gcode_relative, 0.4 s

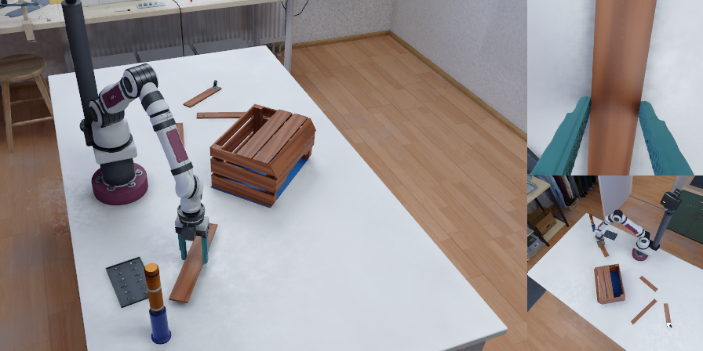R 138 -396 28, 0 0 -100, 85 -52 0, 48. Camera -82 -1475 1144, 28 74 -61, 94 -35 2

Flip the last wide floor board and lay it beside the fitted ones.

G91 G1 X1.2 Y-0.6 Z7.8 A0.0 B0.0 C0.0 S38.8
